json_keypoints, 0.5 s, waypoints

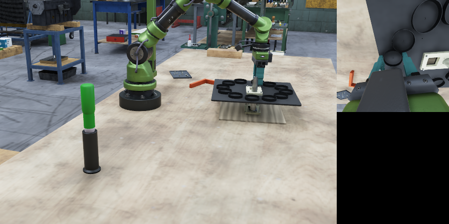R 444 181 98, 0 0 -100, 26 -97 0, 51. Camera 563 -1418 504, -28 90 -33, 95 30 1
{"arm": {"points": [444.2, 181.5, 218.1, 434.6, 215.6, 98.1, 453.0, 146.8, 98.2]}}

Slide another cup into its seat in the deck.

{"arm": {"points": [439.1, 185.0, 218.1, 430.8, 214.2, 98.1, 446.6, 155.2, 98.2]}}
